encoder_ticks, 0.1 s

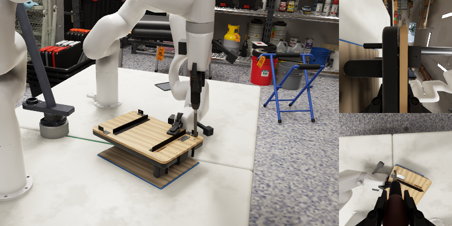R joints 20 8 11 100 2 68 31, 515 -45 285, 4 10 -99, -1 -100 -10, 34. L joints 8 40 7 121 93 83 -72, 447 -19 83, -14 -99 -2, -1 -2 100, 24. Camera 670 -1010 610, -22 89 -40, 96 26 5
2279,2136,2174,3182,2074,2823,2405,34,2141,2504,2124,3430,3111,2994,1225,24

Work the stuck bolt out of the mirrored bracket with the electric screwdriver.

2282,2141,2174,3175,2066,2833,2414,2,2152,2495,2124,3441,3119,2968,1227,0
